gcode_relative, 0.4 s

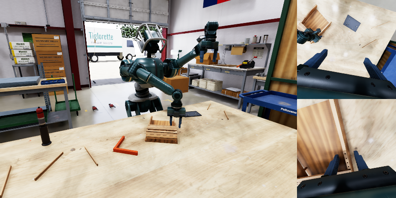R 541 -82 44, 0 0 -100, 58 82 0, 44. L 505 190 446, 0 0 -100, 0 100 0, 110. Base. Camera 1262 -670 512, -84 45 -30, 47 88 1

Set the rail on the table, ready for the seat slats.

T1 G91 G1 X-1.1 Y0.0 Z-3.4
